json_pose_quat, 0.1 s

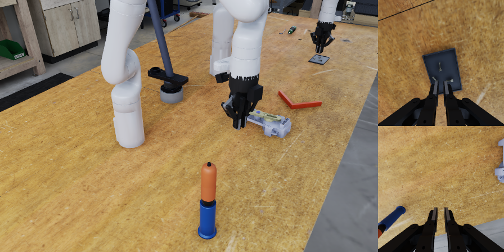R 451 -293 201, 0 0 -100, 33 94 0, 14. L 418 752 66, 0 0 -100, 96 -29 0, 9. Camera 752 -1003 692, -46 69 -56, 84 55 -1
{"right": {"position": [0.451, -0.293, 0.201], "rotation": [0.001, 0.169, 0.986, -0.002], "gripper": 0.014}, "left": {"position": [0.418, 0.752, 0.066], "rotation": [0.001, 0.804, 0.595, -0.002], "gripper": 0.009}}

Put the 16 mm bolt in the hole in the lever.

{"right": {"rotation": [0.002, 0.168, 0.986, -0.002]}, "left": {"position": [0.422, 0.763, 0.061], "rotation": [0.002, 0.778, 0.628, 0.000], "gripper": 0.010}}
